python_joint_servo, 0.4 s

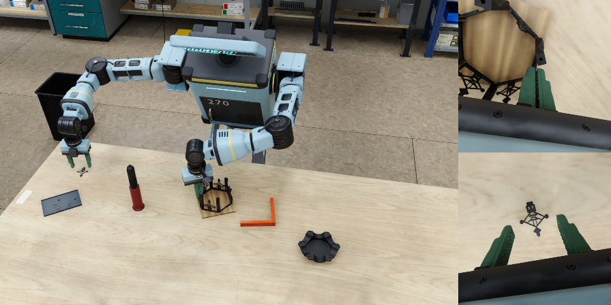R joints 103 86 -88 91 89 -75 -8, 420 -587 800, 0 0 -100, -22 98 0, 62. L joints 118 5 -100 82 -91 79 -73, 506 -36 822, 1 -1 -100, 50 -87 1, 2. Torso joints 370. Base. Camera 1743 414 2098, -75 -20 -64, -23 97 -3
right.servo_j([1.802, 1.503, -1.541, 1.582, 1.549, -1.311, -0.141])
right.gripper.move(0.062)
left.servo_j([2.062, 0.089, -1.749, 1.424, -1.586, 1.380, -1.281])
left.gripper.move(0.002)
torso.move(0.370)
base.move(0.000, 0.000, 0.000)

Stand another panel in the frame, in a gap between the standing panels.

left.servo_j([2.058, 0.085, -1.750, 1.415, -1.578, 1.385, -1.279])
left.gripper.move(0.013)
